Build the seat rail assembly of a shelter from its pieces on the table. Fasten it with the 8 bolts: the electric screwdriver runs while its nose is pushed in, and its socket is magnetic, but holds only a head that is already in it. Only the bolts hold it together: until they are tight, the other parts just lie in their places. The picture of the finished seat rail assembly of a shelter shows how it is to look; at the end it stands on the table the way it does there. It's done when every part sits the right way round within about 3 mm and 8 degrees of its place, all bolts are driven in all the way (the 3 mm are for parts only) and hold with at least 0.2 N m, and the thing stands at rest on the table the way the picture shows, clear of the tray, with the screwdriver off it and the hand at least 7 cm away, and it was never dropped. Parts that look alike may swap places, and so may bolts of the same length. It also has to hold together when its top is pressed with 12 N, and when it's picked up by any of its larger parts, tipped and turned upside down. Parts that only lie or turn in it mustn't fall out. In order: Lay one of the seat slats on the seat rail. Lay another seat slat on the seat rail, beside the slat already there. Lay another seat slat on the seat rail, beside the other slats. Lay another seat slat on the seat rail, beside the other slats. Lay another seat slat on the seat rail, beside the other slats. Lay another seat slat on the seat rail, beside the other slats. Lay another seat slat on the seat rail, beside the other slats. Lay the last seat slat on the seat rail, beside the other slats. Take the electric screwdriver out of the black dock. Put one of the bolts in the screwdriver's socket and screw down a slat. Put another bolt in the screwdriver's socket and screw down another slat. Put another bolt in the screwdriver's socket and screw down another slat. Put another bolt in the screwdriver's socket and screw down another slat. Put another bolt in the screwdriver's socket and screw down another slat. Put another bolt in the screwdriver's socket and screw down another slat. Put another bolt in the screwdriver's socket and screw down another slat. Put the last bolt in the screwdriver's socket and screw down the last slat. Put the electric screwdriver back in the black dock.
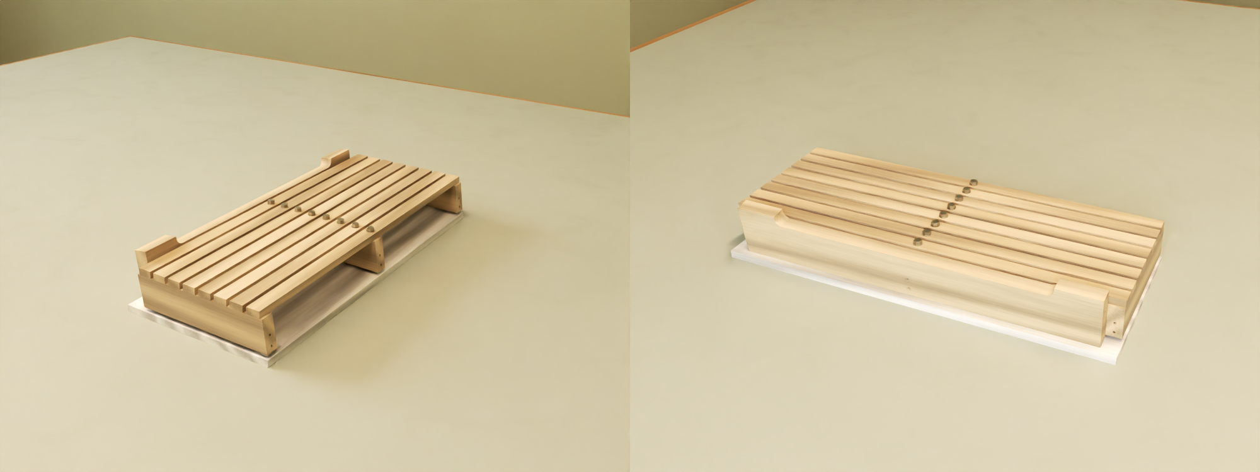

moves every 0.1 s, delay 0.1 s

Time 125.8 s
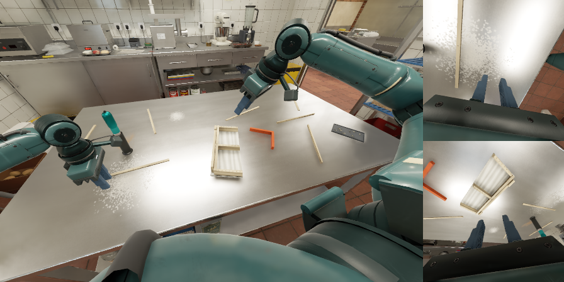C542 R524560354468591527434500425039e606534308 L414605314499600500534500406026e377548247 E476542

L505519534
L506519536500500500500e522506529
L506519537
L506518537
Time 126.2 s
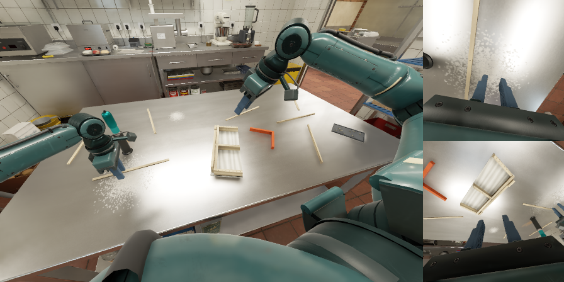C542 R524560354469591527434500425039e606534308 L416613328500600499534499406026e385551258 E476542

L505519535
L503519530
L502519523
L501517515
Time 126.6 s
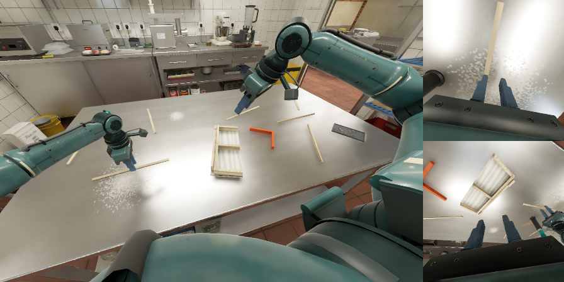C542 R524560354469591527434500425039e606534308 L418621342500600499534499406026e397555269 E476542

L501514508
L501511503
L501507501
hold
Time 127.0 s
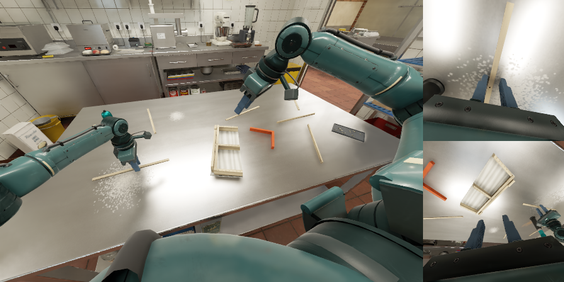C542 R524560354468591527434500425039e606534308 L419626345500600499534499406026e402558273 E476542

L500501500
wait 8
L500501500
L500502500
L500503500
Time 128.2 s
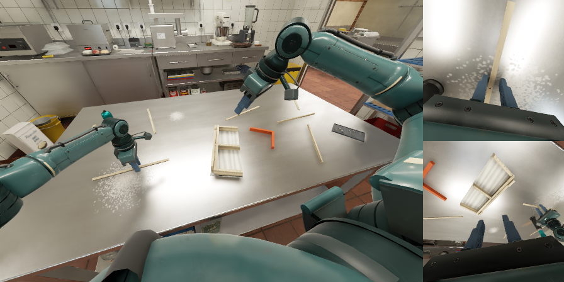C542 R524560354468591527434500425039e606534308 L419627345499600499534500406026e402558273 E476542

L500503500
L500503500
L500503500
L500503500
